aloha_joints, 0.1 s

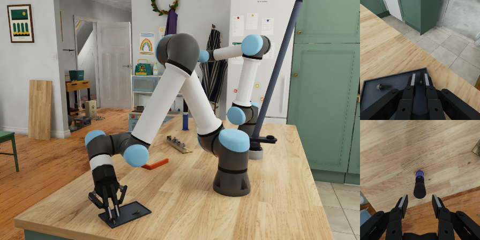R joints -21 -10 110 100 90 -1, 494 -443 275, 1 0 -100, 35 94 0, 50. L joints -41 28 122 146 138 -85, 395 773 34, -53 53 -66, 71 70 -1, 15. Camera -58 1540 522, 28 -94 -21, -96 -29 1
[-0.717, 0.488, 2.126, 2.544, 2.408, -1.483, 0.18, -0.366, -0.174, 1.917, 1.745, 1.568, -0.012, 0.59]

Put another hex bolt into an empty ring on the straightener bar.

[-0.717, 0.491, 2.132, 2.554, 2.408, -1.484, 0.18, -0.369, -0.175, 1.918, 1.745, 1.564, -0.014, 0.59]
